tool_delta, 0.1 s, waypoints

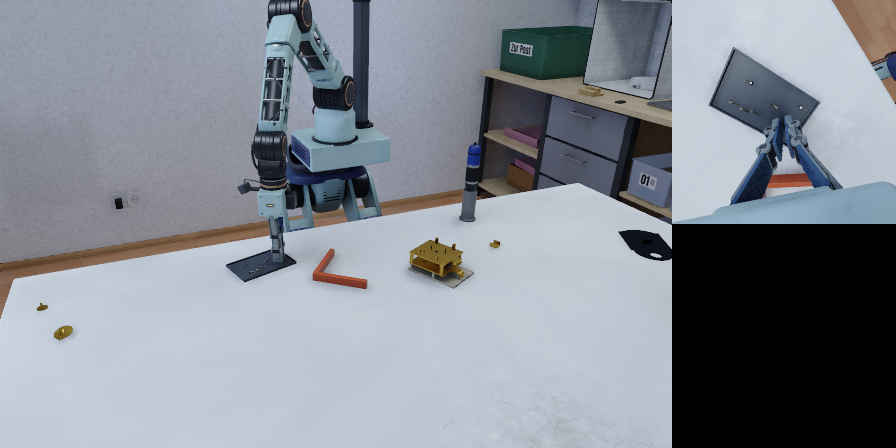R -150 639 1175, 1 100 0, 11 0 99, 6. Base. Camera 663, 0 43 90, 100 1 0

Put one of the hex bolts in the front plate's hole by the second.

R486503489497494512494
